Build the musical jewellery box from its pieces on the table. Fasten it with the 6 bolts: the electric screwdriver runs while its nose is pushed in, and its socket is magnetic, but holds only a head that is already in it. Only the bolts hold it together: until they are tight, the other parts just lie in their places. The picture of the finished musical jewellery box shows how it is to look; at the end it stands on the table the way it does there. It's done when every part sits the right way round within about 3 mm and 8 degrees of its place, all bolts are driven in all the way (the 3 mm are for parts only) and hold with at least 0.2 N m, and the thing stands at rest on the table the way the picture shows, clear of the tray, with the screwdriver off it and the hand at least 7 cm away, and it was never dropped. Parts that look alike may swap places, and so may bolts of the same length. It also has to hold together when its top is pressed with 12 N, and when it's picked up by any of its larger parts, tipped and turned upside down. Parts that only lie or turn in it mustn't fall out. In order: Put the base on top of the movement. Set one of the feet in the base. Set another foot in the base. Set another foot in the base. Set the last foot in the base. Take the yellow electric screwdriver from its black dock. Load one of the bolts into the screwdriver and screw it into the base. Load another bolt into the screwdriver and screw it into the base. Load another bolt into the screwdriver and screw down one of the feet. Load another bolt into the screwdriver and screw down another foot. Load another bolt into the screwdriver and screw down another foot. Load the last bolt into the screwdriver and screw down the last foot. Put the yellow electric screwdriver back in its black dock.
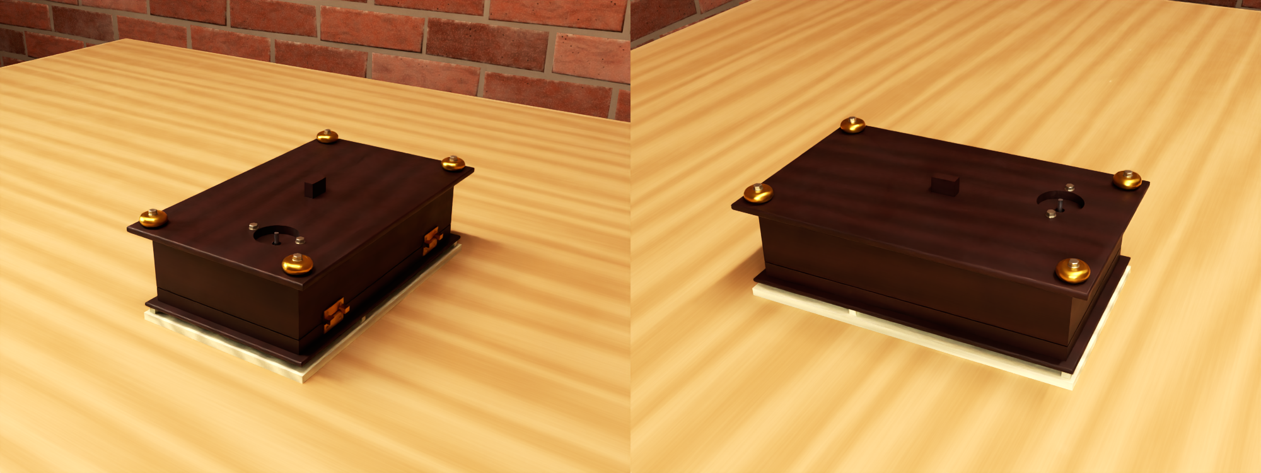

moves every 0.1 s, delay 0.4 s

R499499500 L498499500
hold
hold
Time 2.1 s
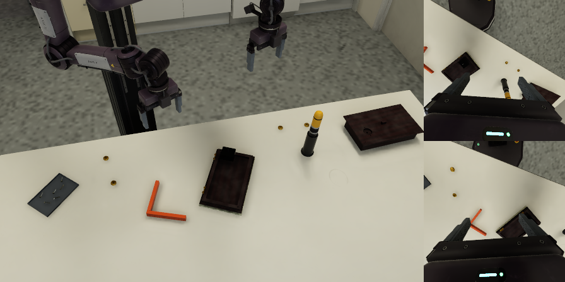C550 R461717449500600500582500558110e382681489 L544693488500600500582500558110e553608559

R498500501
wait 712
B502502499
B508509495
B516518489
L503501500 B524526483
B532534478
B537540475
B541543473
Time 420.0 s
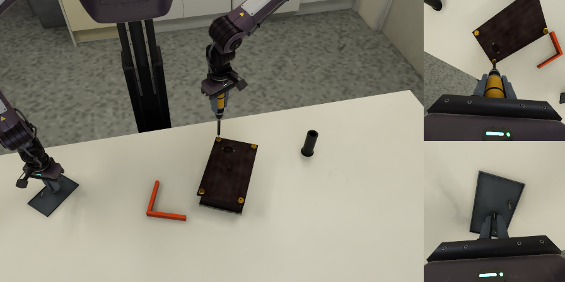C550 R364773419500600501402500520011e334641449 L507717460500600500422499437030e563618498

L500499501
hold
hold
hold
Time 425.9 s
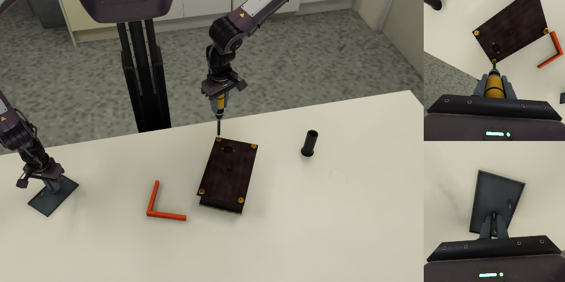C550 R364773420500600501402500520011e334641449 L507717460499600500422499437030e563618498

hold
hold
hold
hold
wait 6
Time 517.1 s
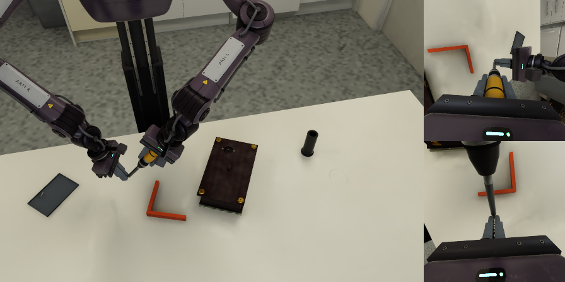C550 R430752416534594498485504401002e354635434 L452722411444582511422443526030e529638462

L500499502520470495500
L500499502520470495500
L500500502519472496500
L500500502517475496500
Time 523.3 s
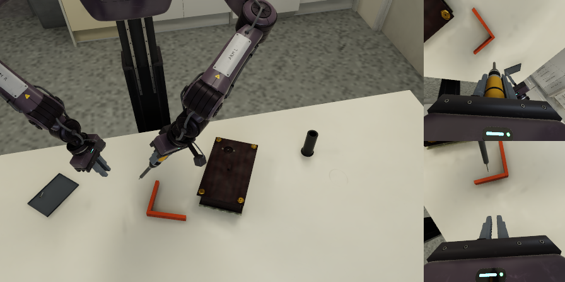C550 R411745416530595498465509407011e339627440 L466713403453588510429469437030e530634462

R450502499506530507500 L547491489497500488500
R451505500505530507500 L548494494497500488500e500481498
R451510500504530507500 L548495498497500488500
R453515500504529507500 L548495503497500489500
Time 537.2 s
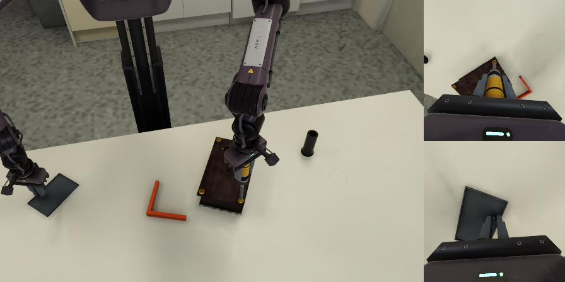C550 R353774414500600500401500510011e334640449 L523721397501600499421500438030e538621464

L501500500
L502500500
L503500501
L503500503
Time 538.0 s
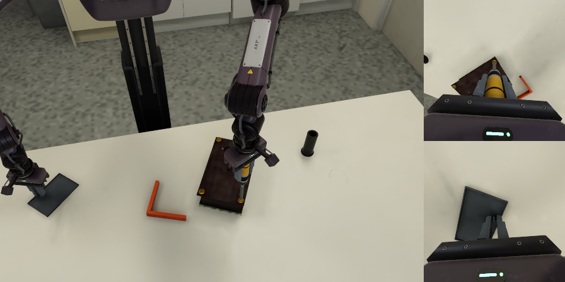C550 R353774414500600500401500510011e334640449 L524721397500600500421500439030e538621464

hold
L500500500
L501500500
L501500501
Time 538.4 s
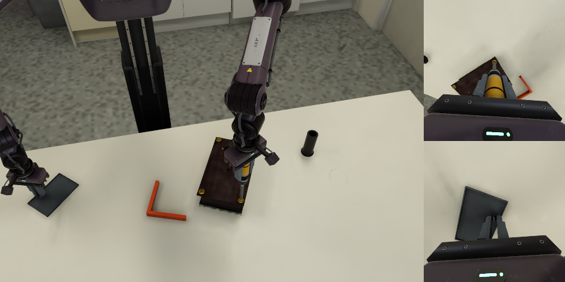C550 R353773414500600500401500510011e334639449 L523721397500600499421500438030e538619463

L501500502
hold
hold
hold
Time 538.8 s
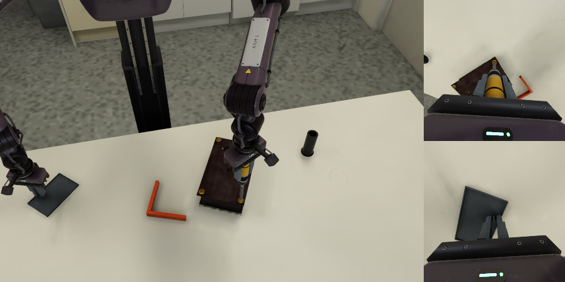C550 R353774414500600500401500510011e334639449 L523721397501600500421500438030e537619463

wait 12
L501501501
L501503501
L501505502
L501505502
hold
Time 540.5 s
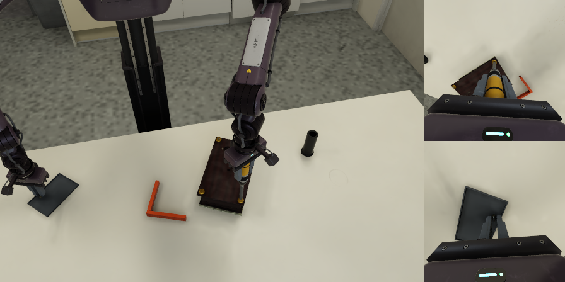C550 R353774414500600500401500510011e334639449 L523721397501600500421500438030e537619463

L501505502
hold
L501505501
L501505501
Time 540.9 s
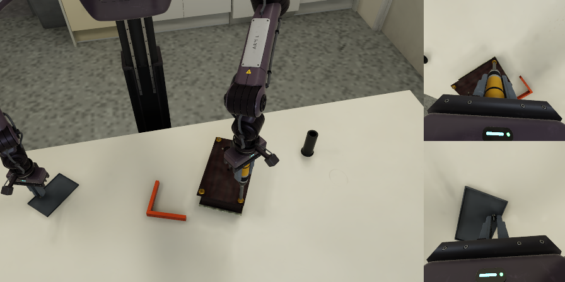C550 R353774414500600500401500510011e335639449 L523722397500600500421500438030e537620463

L501505502
hold
hold
hold
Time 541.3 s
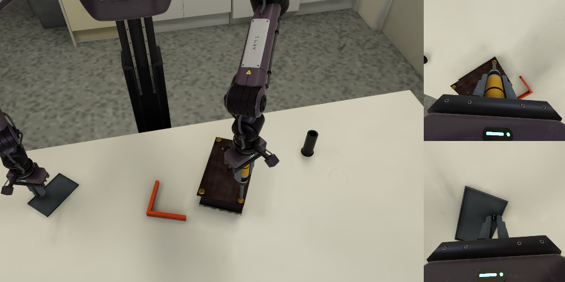C550 R353774414500600500401500510011e335639449 L523722397500600500421500438030e537620463

L501505502e498514501
L501506502
hold
hold
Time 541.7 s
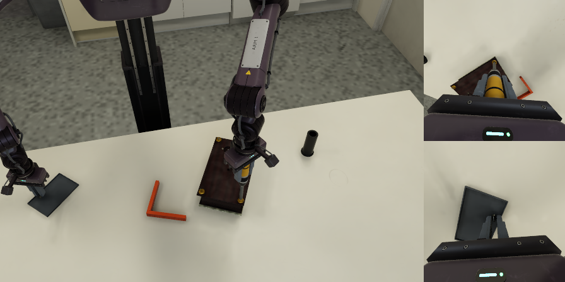C550 R353774414500600500401500510011e335639449 L523722397500600500421500438030e537620463

L501506502
hold
L501506501
hold
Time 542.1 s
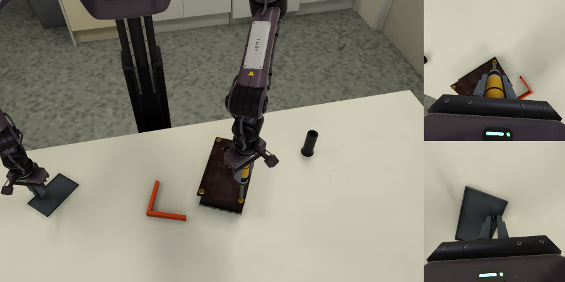C550 R353774414500600500401500510011e335639448 L523723397500600500421500438030e537623464

L501506502
hold
L501506502
hold
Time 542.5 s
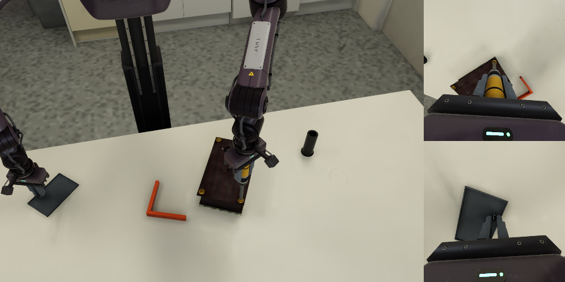C550 R353774414500600500401500510011e335639448 L523723397500600500421500438030e537623463

hold
L501506502
hold
L501506502
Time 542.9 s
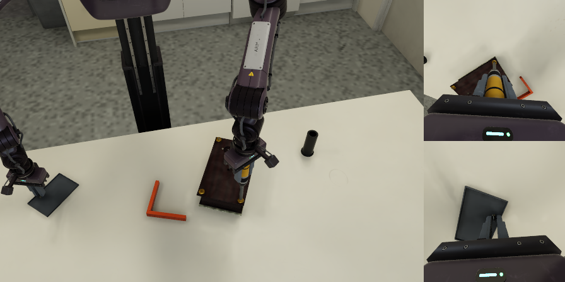C550 R353774414500600500401500510011e335639448 L523723397500600500421500438030e537623463

hold
hold
hold
L501506502
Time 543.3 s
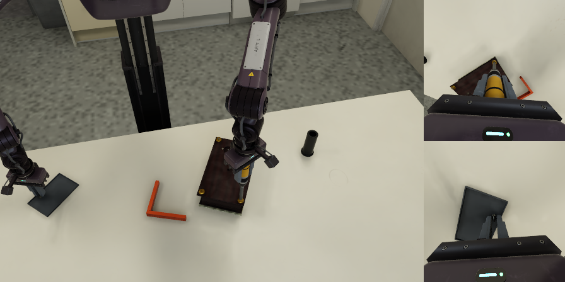C550 R353774414500600500401500510011e335639448 L523723397500600500421500438030e537623463

hold
hold
L501506502
hold
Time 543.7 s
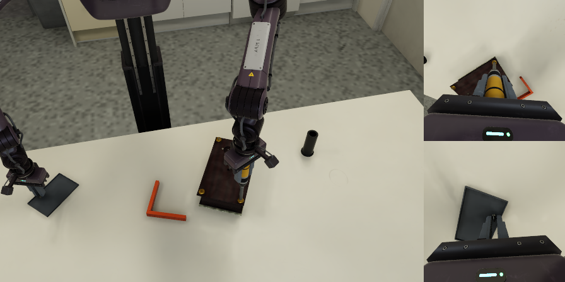C550 R353774414500600500401500510011e335639448 L523723397500600500421500438030e537623463

R501500500
R502502500500499501500
R502503500 L501506502
R501503501
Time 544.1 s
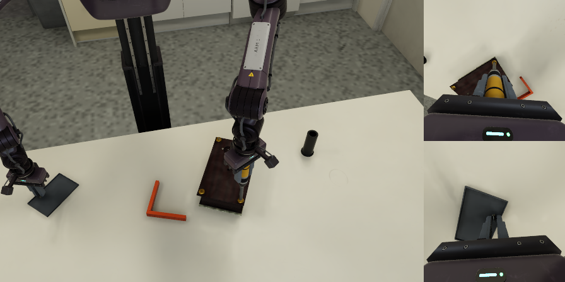C550 R353774414500600500401500510011e335639448 L523723397500600500421500438030e537623463

R502501501500495500500
R505500500500488500500
R506499500500484500500 L501506502
R506499501500483500500
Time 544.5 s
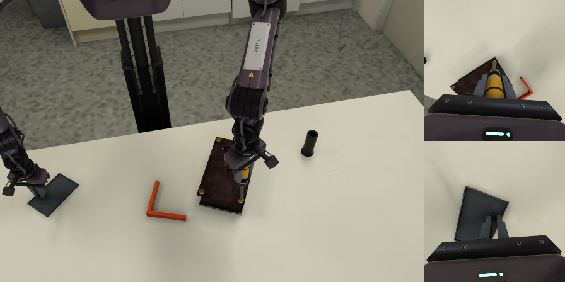C550 R353775414499600500400499509011e336640448 L523724397500600500421500438030e537623463

R505499501500483500500
R505499501500483500500e502501499
R505499502500483500500 L501506502
R504499503500483500500
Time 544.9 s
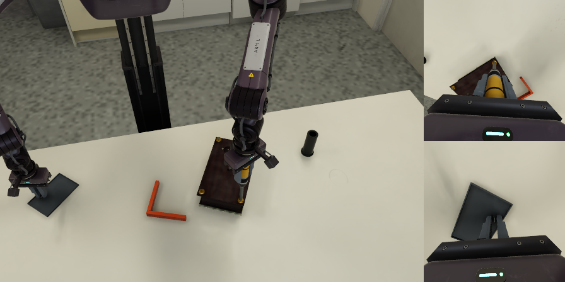C550 R355775414499600500400499491011e338639446 L523724397500600499422500438030e537623463

R504499502500483500500
R504499502500483500500e500503501
R503498502500488500500
R501497502
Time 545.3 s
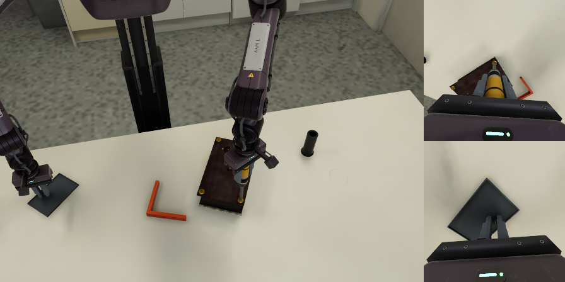C550 R356775414499600500406499465011e338639446 L523724397500600500421500438030e537623463

R500496502
R497497504500500500500
R496499504 L501507502
R498499502
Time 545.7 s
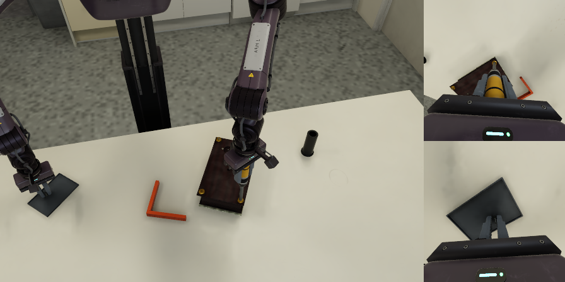C550 R358775415499600500416500446011e337639446 L523724397500600500421500438030e537624463

hold
hold
hold
hold
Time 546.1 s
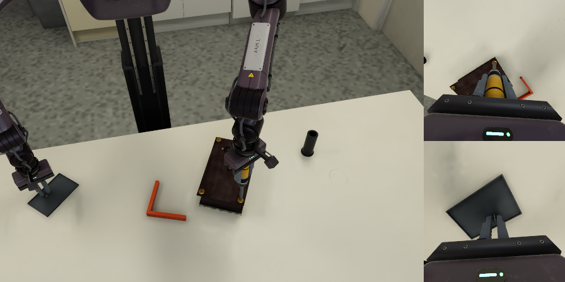C550 R356774416500600500416500446011e336638447 L523724397500600500421500438030e537624463

hold
hold
hold
hold
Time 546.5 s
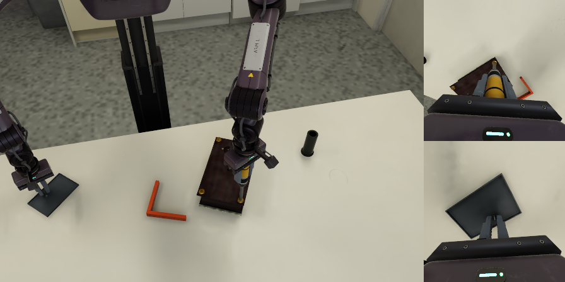C550 R356774416500600500416500446011e336638447 L523724397501600500421500438030e536624463

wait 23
R501500501
R500502501500497500500
R500503501500495500500
R500503500
R501503501
R501503501
R501502500
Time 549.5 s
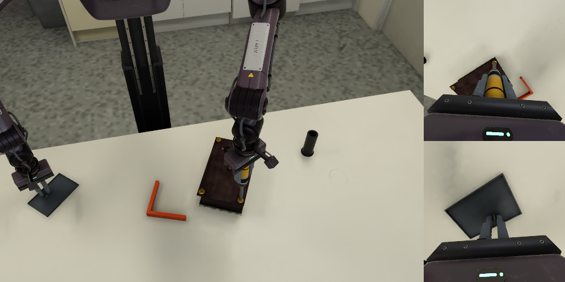C550 R356775416500600500418500443011e337639447 L523724397500600500421500438030e537624463

R501502500500500500489
hold
hold
hold
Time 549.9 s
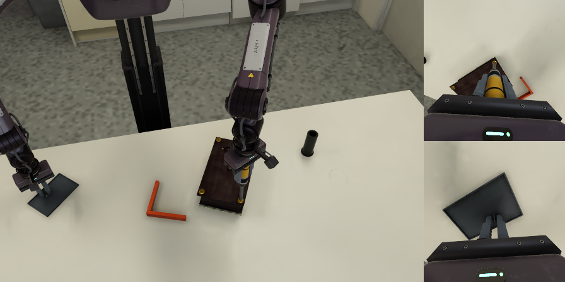C550 R356776416500600500418500442011e337640447 L523724397500600500421500438030e536624463

hold
hold
hold
hold
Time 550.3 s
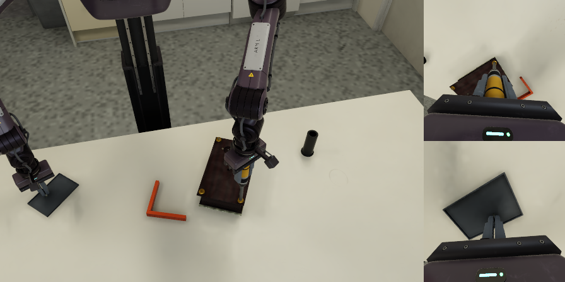C550 R356776416500600500418500442002e338640447 L523724397500600499421500438030e536624463

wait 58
R500500500 L501505502
R500493500 L501498502
R501483500 L500490502
R504471501500498498500 L500481502
R509463502499494494500 L495472503500502501500
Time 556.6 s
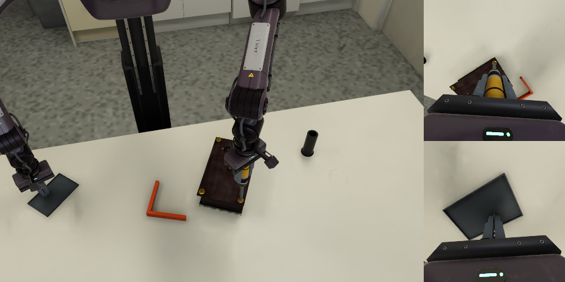C550 R356776416500600500418500442002e338640447 L523724397500600499421500438030e537624463

R518459503498489489500 L482472508500507504500
R529460503497485485500 L469478511500512507500
R539467502495483483500 L461485511500516510500
R547476500494482483500 L457492511499519513500
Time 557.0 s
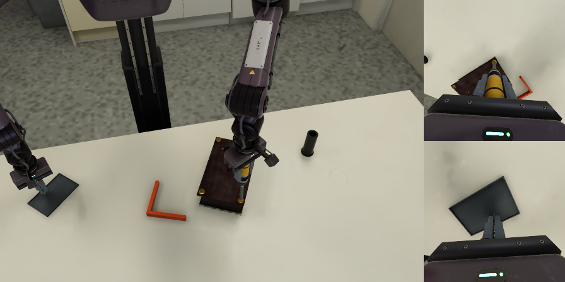C550 R357767415502600500420502440002e330631450 L523718397501600500421500439030e539620465

R552484500493482483500 L456496512498520514500
R555489500492483483500 L456498512497520514500
R555492501491484483500 L456499512496520514500
R553494502489485483500 L457499512495520514500e497505499
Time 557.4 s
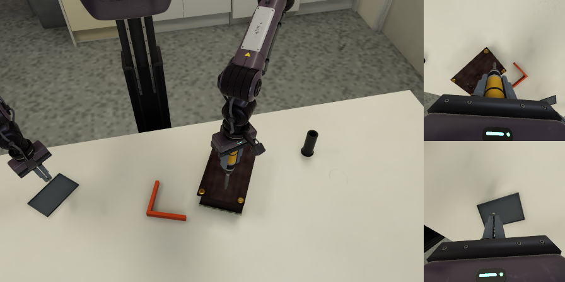C550 R371751416525597497438513423002e323625455 L509710401488599500411490456030e542618467

R552496502488486483500 L456499512494519514500
R552499502488486483500 L456501513493519514500
R552503501488488485500 L456504513492518514500
R550507500489491488500 L457505511492516514500
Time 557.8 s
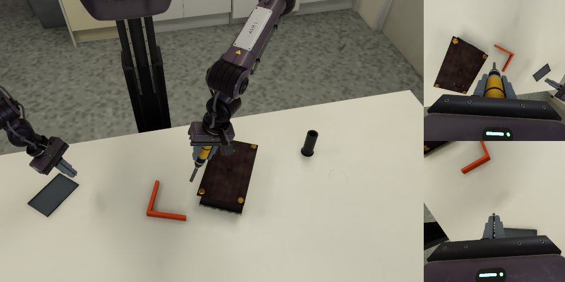C550 R395747416550587495464515408002e326628453 L489710405468595502406469487030e542620468

R541511500493494492500 L462510510493513511500
R530512499496498496500 L469513508495508507500
R520510500e518512491 L479513506
R512507500 L489510503499501501500
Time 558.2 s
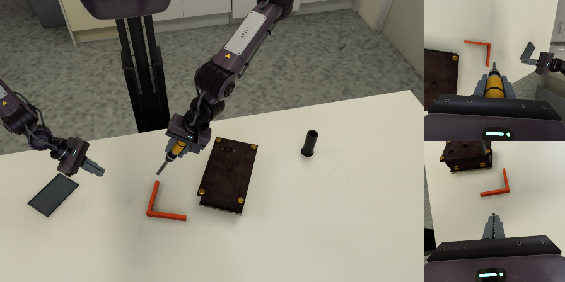C550 R419747416570571493486504401002e335637448 L469711410450586504415450517030e541626467

R506503500 L496505502
L500500502500500500500
hold
hold
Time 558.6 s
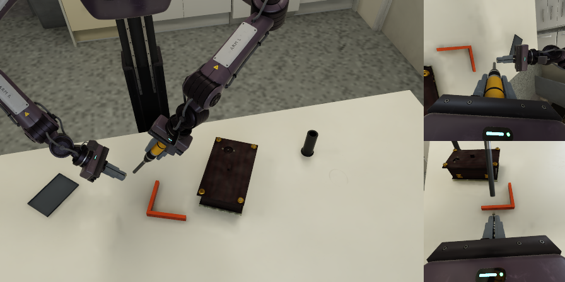C550 R431752415574566492490500401002e342643445 L456717413443582505422444529030e537631466

hold
hold
hold
hold
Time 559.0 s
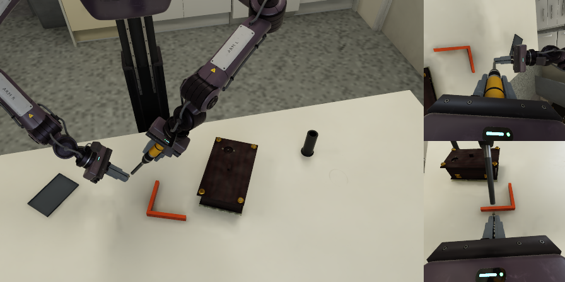C550 R432752415574566492489500401002e342643445 L456718413443582505423444529030e537631466

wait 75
L499500502
L497503502
L495505503
L495505502
L496504502
L497504502
